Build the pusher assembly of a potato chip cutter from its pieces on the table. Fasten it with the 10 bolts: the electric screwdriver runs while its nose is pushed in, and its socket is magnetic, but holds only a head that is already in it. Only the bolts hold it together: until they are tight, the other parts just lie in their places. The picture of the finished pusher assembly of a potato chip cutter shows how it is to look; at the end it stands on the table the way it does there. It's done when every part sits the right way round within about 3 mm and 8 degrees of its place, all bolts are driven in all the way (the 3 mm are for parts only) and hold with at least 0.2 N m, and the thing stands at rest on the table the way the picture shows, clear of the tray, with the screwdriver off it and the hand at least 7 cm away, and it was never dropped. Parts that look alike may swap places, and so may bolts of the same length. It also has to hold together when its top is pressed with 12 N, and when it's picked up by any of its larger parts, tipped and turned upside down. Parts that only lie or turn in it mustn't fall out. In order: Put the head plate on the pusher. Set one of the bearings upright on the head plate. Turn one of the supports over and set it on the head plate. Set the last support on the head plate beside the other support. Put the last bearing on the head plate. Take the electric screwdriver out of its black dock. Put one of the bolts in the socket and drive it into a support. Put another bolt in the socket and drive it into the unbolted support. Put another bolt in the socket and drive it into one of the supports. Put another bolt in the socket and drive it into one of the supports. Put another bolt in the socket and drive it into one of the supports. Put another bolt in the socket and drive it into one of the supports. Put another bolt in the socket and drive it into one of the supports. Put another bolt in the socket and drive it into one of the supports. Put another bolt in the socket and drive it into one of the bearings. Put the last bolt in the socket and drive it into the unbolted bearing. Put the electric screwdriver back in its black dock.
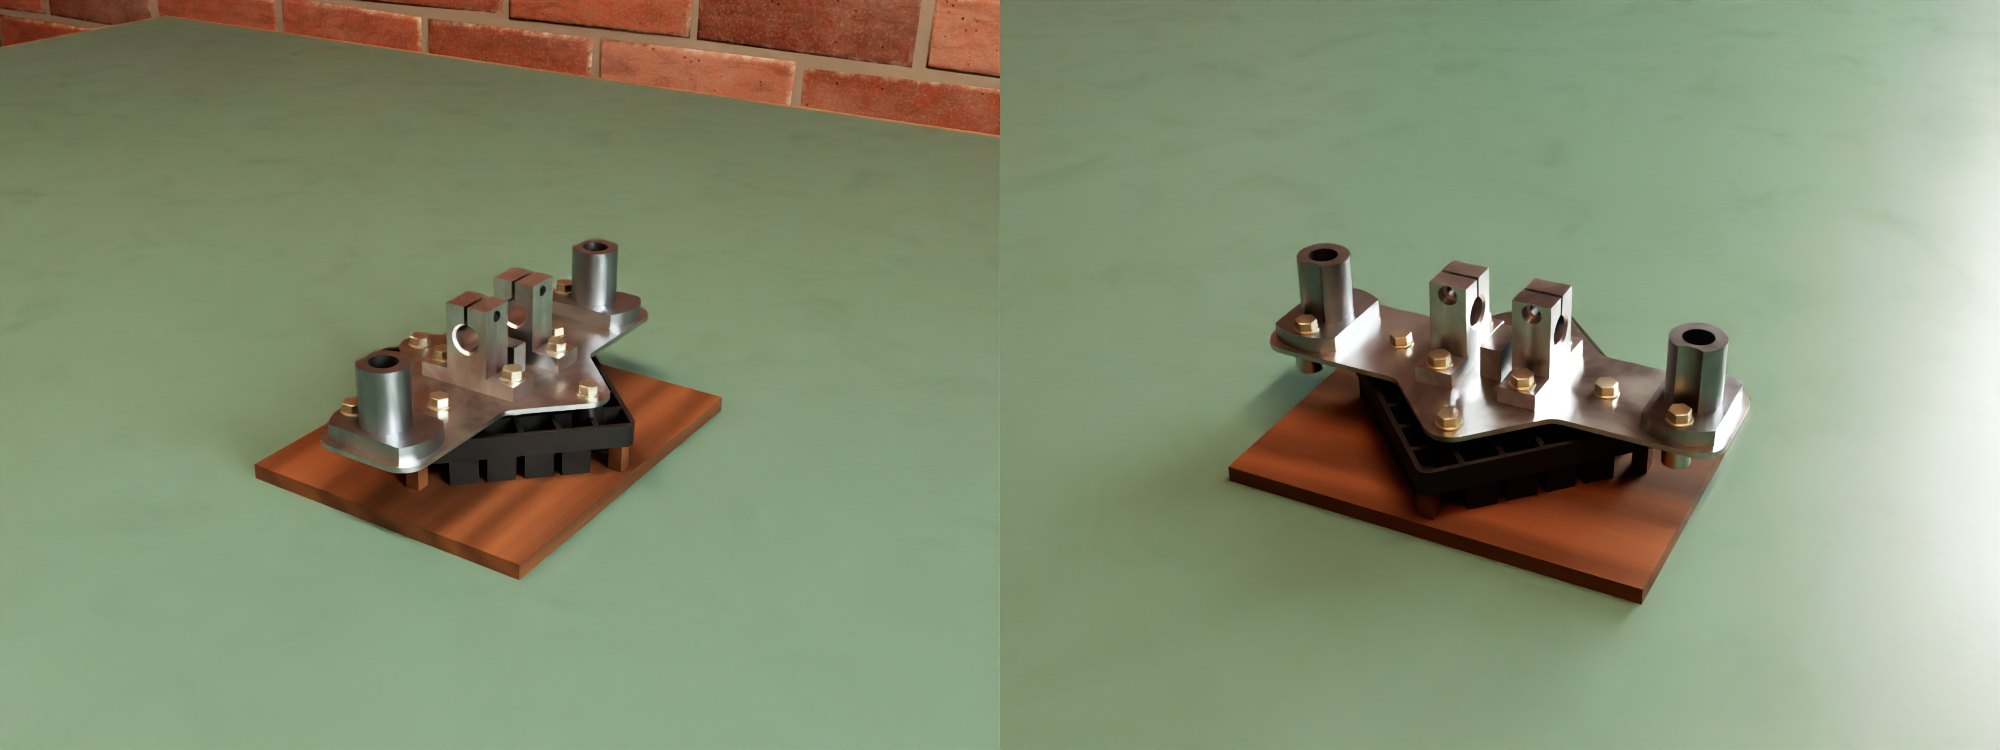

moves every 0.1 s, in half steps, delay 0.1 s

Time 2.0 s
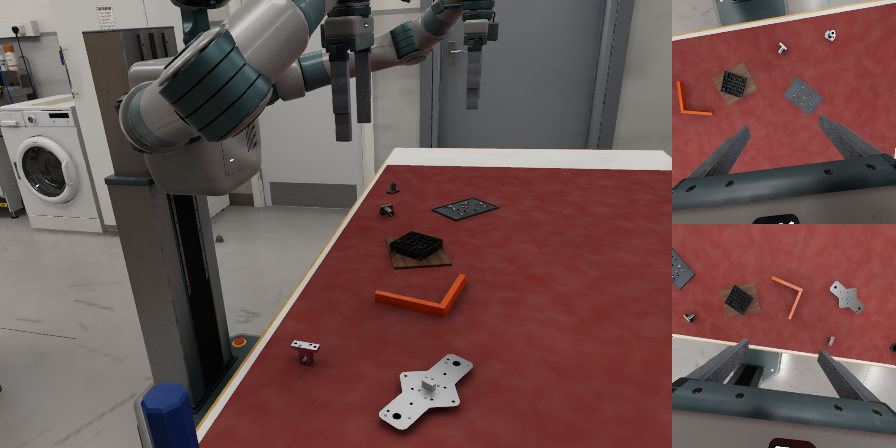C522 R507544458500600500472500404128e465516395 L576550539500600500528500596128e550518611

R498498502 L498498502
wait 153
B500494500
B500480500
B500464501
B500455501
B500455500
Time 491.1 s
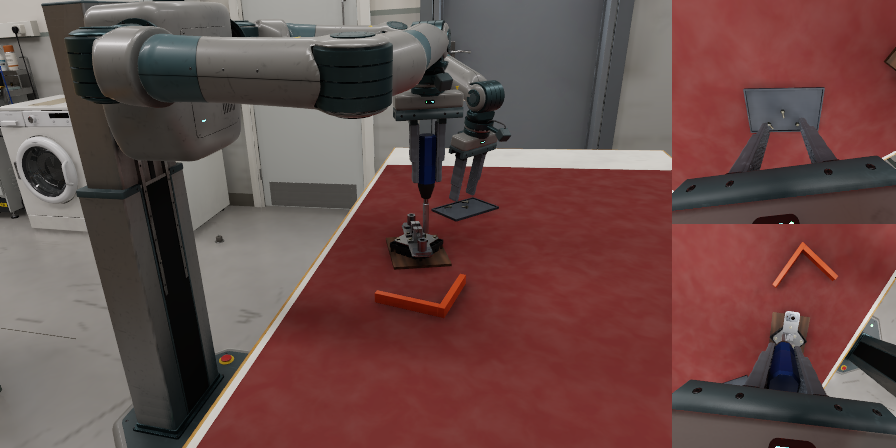C522 R543580496500600499400500499034e505517421 L578614564487598517420500440055e539518617

R492498496
R494496492
R496496492
R500498494
R502500496
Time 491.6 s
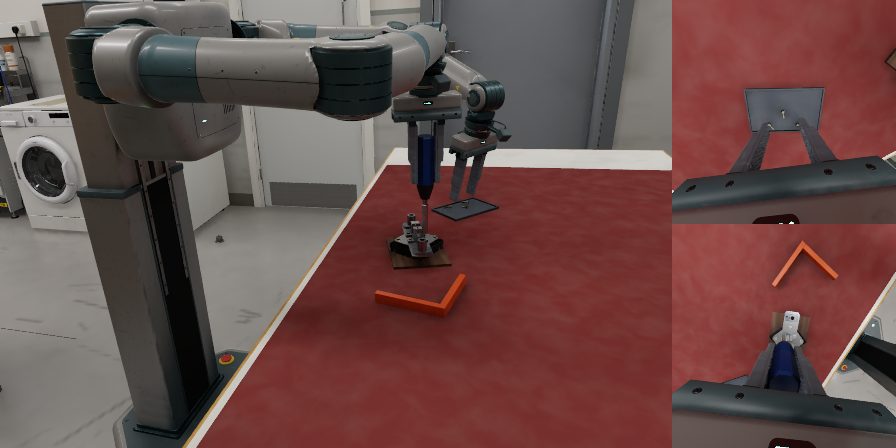C522 R543581495500600501400500499034e504518419 L578614564487598517420500440055e539518617

R504500500
R502500502
R498498502
R496498500
R494498498
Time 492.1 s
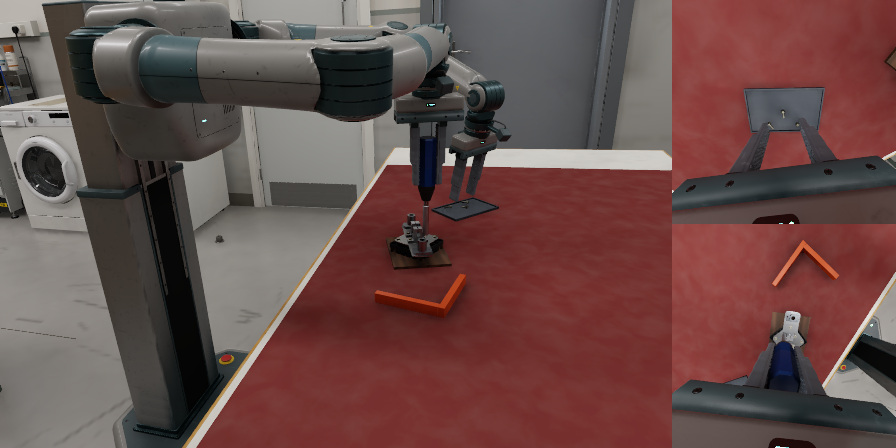C522 R543582496499600500400499499034e504518421 L578614564487598517420500440055e539518617

hold
hold
hold
hold
hold
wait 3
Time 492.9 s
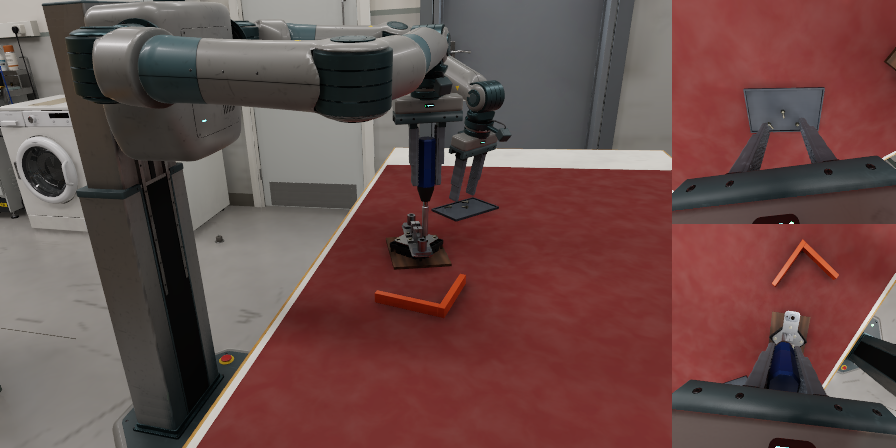C522 R543582496500600500400500499034e504519420 L578614564487598517420500440055e539518617

hold
hold
hold
hold
hold
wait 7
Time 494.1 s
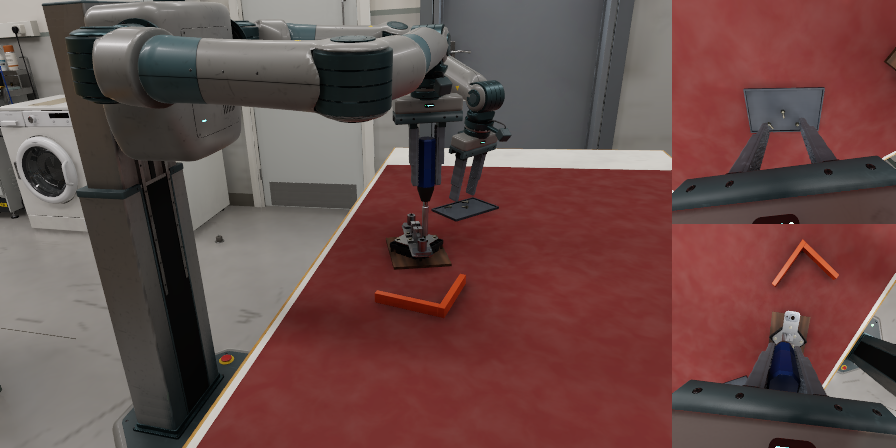C522 R543582496500600500400500499034e504519420 L578614564487598517420500440055e539518617

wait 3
L498496498500500500460
R498500498 L496498498500500500460
R498502498498500500500 L496502498500500500467
R498506498 L496510498
R498506498 L496516500
R496508498 L498520500
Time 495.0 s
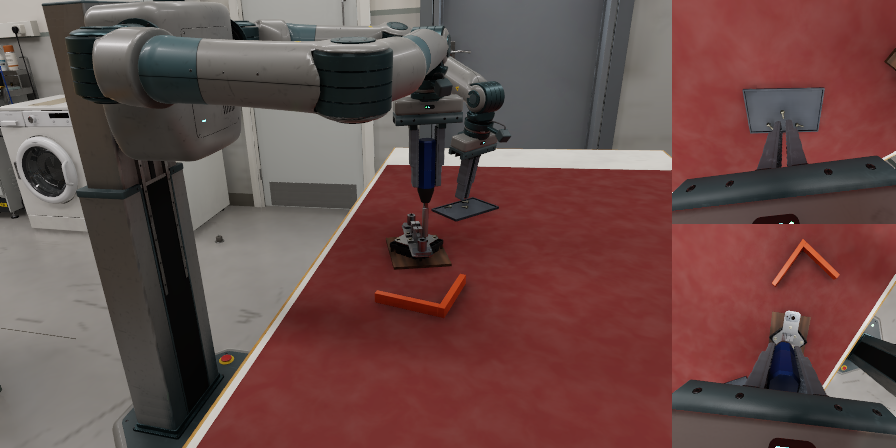C522 R543583496500600500400500499034e504519420 L578615564487598517420500440008e539519616

R496510498 L498520500
R498510498 L498516500
R498512498 L498510500
R498512496 L500506498
R498512496 L500506498
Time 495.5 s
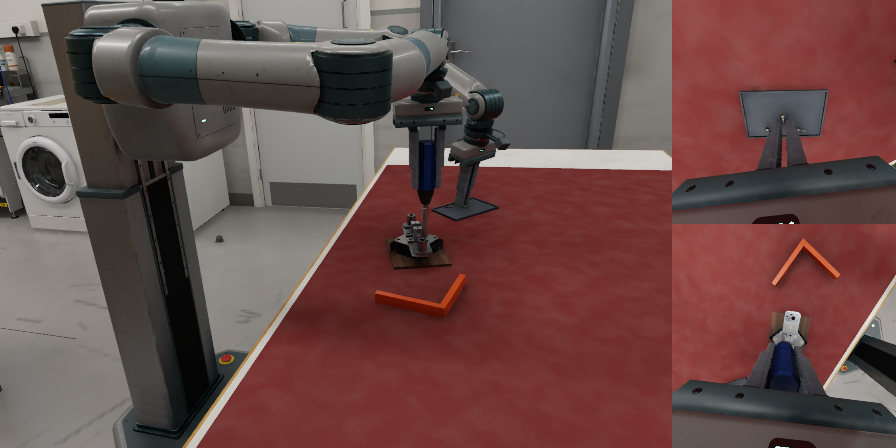C522 R543584496500600500400500499034e504520421 L578619564487598517420500440008e539521616

R498514496 L498506498
L498506498
R498516496
R496516498
hold
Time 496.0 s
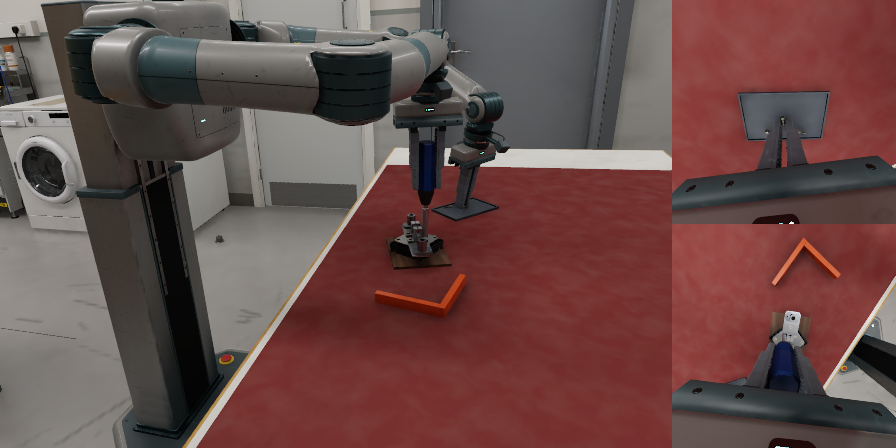C522 R543584496499600500400499499034e504520421 L578621564487598517420500440008e539522615

hold
hold
hold
hold
hold
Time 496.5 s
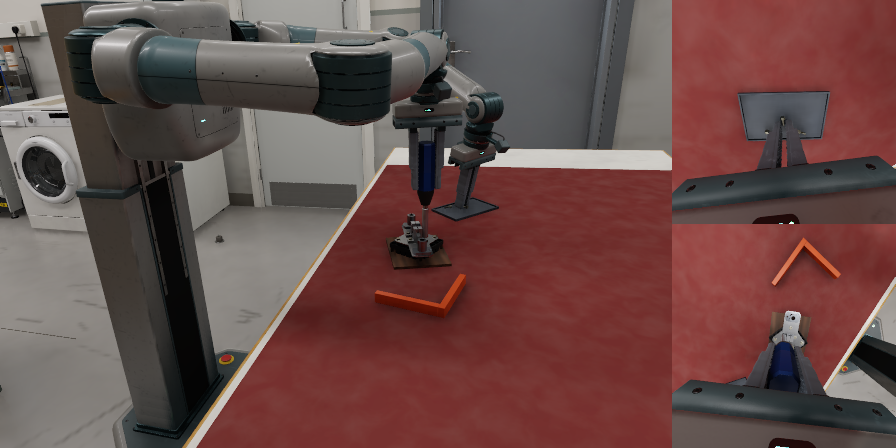C522 R543584496500600500400500499034e504520421 L578621564487598517420500440008e539522615

hold
L498500500
hold
L498502500
R498496498 L498498498
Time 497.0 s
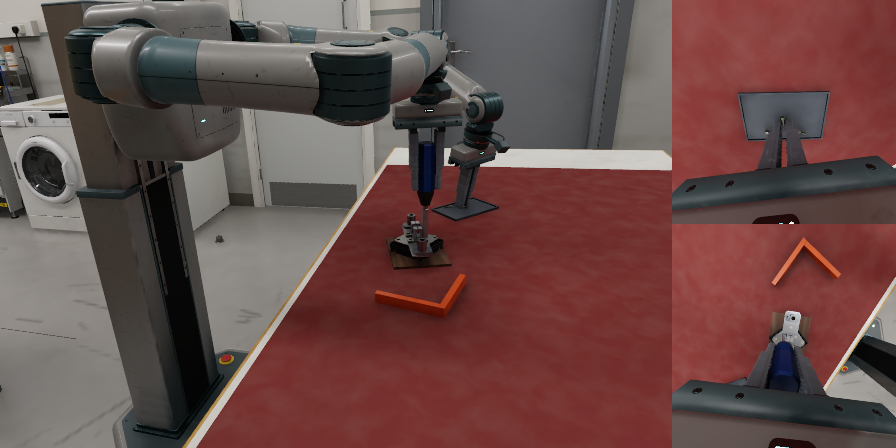C522 R543584496500600500400500499034e504520421 L578621564487598517420500440008e539522615

hold
hold
hold
hold
L498498500
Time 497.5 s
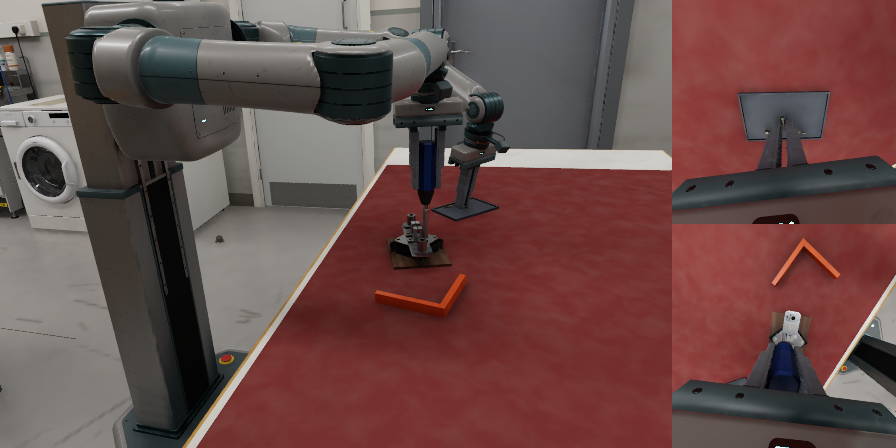C522 R543584496500600500400500499034e504520421 L578621564487598517420500440008e539522615

hold
hold
hold
L498500498500500500492
hold
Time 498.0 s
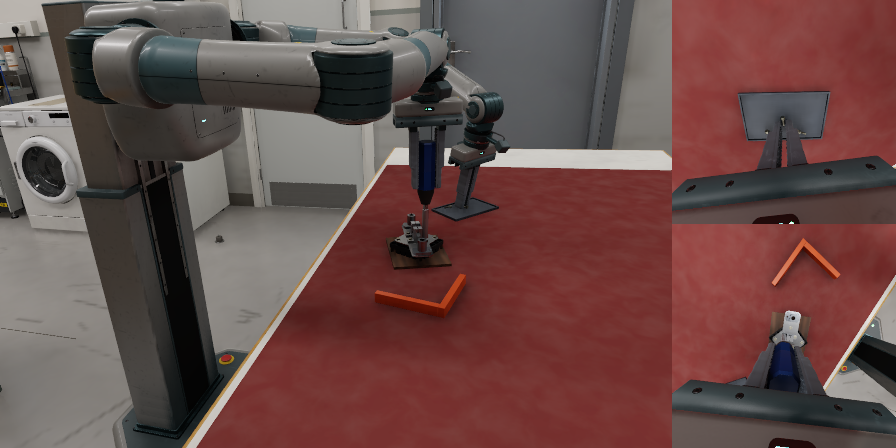C522 R543584496500600500400500499034e504519421 L578621564487598517420500440008e539522616

hold
R498502498
hold
hold
hold
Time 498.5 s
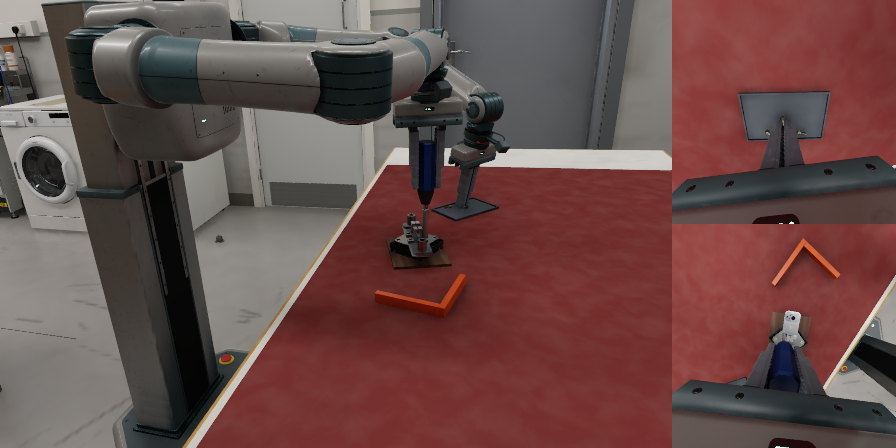C522 R543584496499600500400499499034e504519421 L578621564487598517420500440003e539522615

hold
hold
hold
hold
R498504498
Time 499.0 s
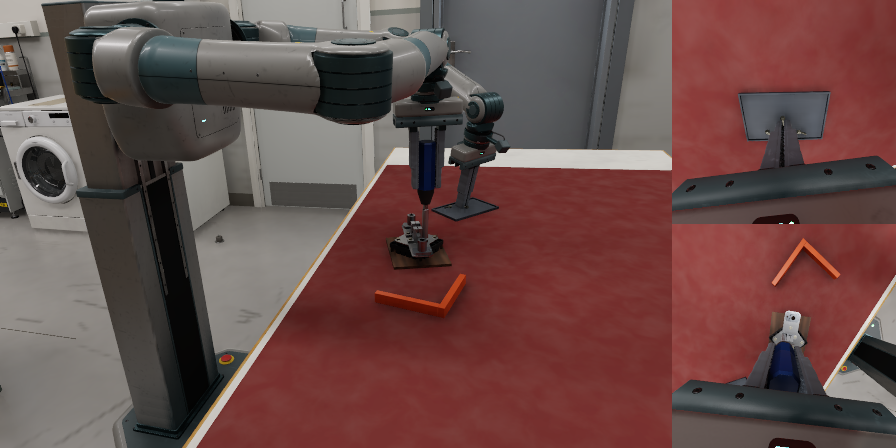C522 R543584496499600500400499499034e504519421 L578621564487598517420500440003e539522615

R498510498 L498496498
R496516498 L496492498498502500500
L494480492494504500500
L488468482488508502500
L481458467476516505500
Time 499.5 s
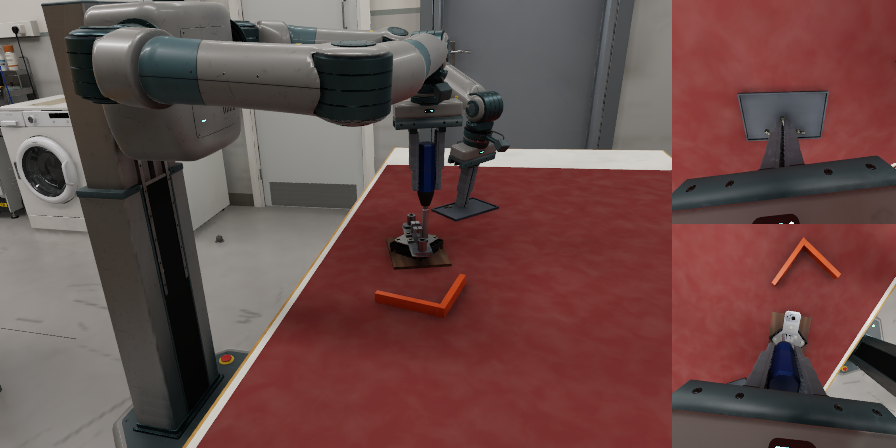C522 R543585496500600500400500499034e504520421 L577619563487598515419498441003e538521617

R498510498 L473452451466522507500
L464450439456528505500
L458454431448532505500
L456462427444534502500
L456470425442536500500
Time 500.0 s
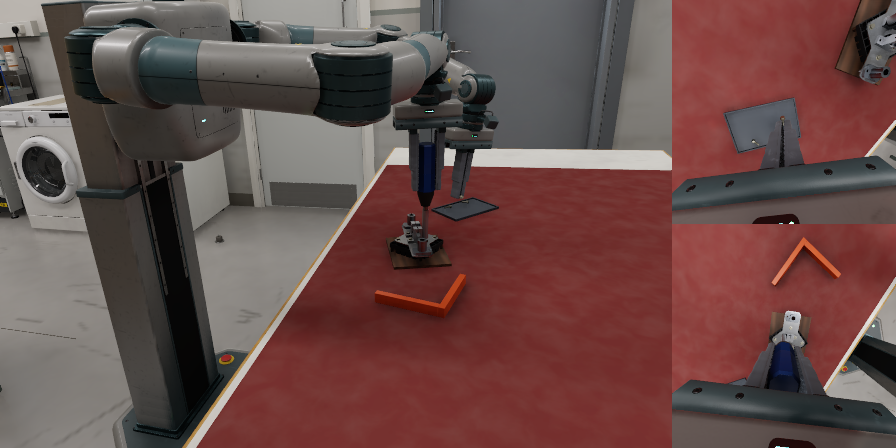C522 R543585496500600499400500499034e504520421 L571609551484598488410480462003e533521628

L456480425442534498500
L456486425442534496500
L456492427442532492500
L456498425442530488500e473554527
L456502427440528486500
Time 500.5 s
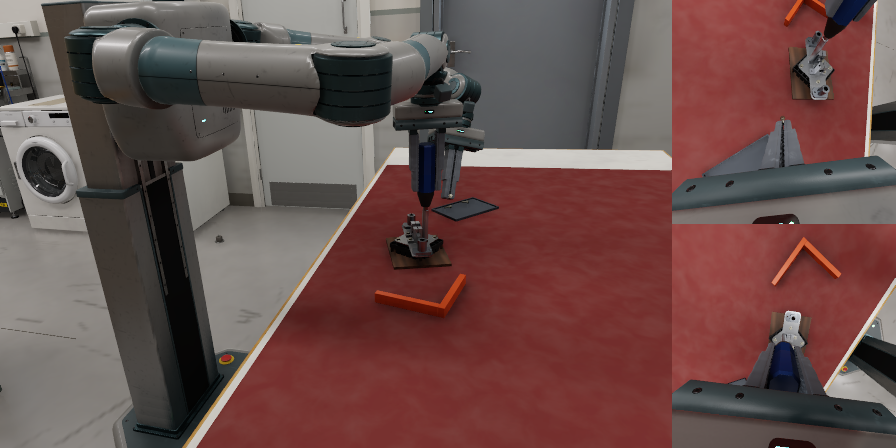C522 R543585496500600499400500499034e504520421 L561606535479585451403475498003e527531636

L458506427442526484500
L460510431443524482500
L462516435447520481500
L468522445458514485500
L475528457470510489500
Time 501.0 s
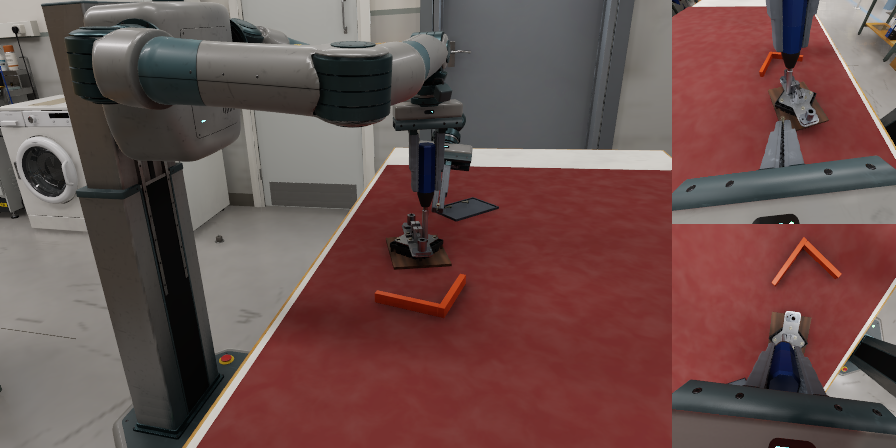C522 R543585496500600499400500499034e504520421 L552608519477561424403493524003e521547638

L483532466482504492500
L489536474492502496500
L494532482
L496528488
L496522494
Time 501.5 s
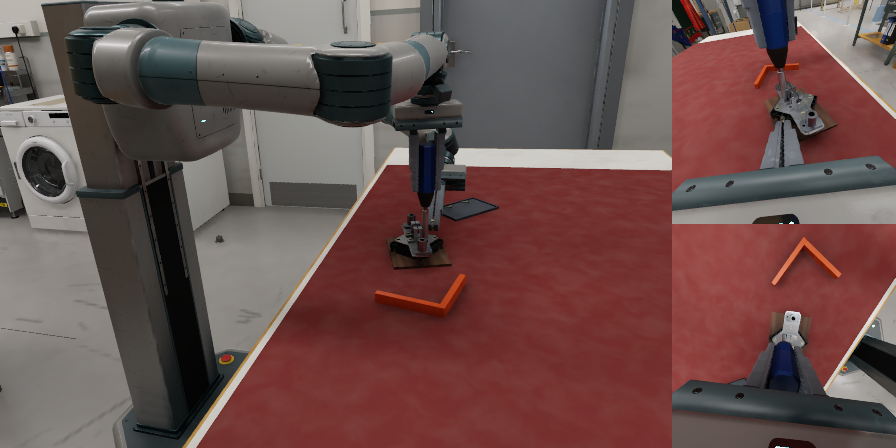C522 R543585496500600499400500499034e504520421 L550615513477553418404500528003e519555635

L498518498
L498512500
L498510498
hold
L498508498
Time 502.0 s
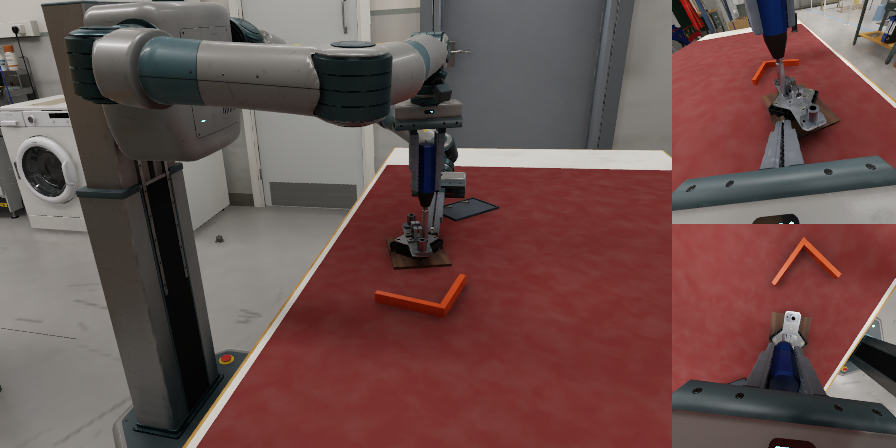C522 R543585496500600499400500499034e504520421 L550618513477553418404500528003e519557634

hold
hold
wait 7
R498504498
R498498498
R498494498
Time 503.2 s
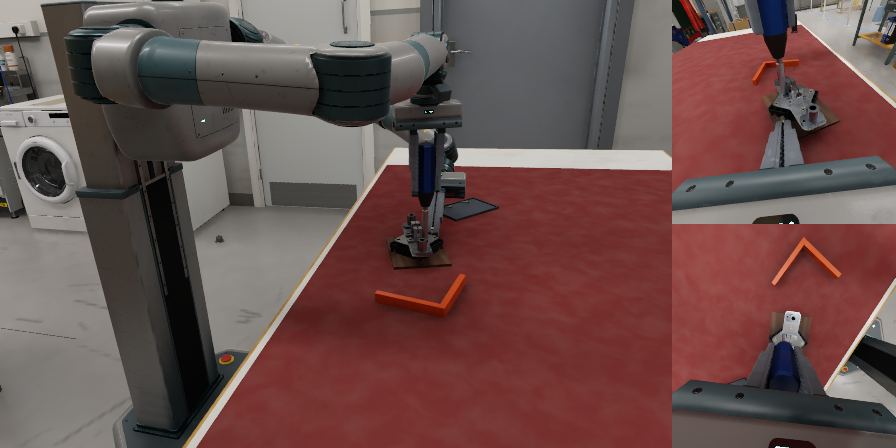C522 R543585496500600499400500499034e504520421 L550618513476552418404500528003e519557634

R498490498
R498488498
R498484498
R498482500
hold
